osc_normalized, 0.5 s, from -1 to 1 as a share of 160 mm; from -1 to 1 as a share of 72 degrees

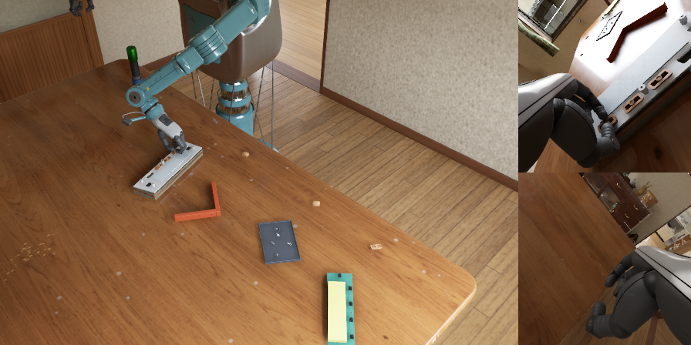R 431 -371 262, 0 0 -100, 97 26 0, 15, tips 17 26 107, 17 68 108, 6 43 74. L 523 329 25, -7 13 -99, 29 -95 -14, 2, tips 17 -34 106, 19 -57 107, 7 -45 66. Base. Camera 1206 1491 1044, -51 -57 -64, -74 68 -1

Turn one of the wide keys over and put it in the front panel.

[0.000, 0.000, 0.000, 0.000, 0.000, 0.000, 0.68, 0.000, 0.000, 0.000, 0.000, 0.000, 0.000, 0.000, 0.000, 0.000, -0.009, -0.003, -0.017, 0.000, 0.000, 0.000, 0.99, 0.000, 0.000, 0.000, 0.000, 0.000, 0.000, 0.000, 0.000, 0.000, 0.000, 0.000, 0.000]
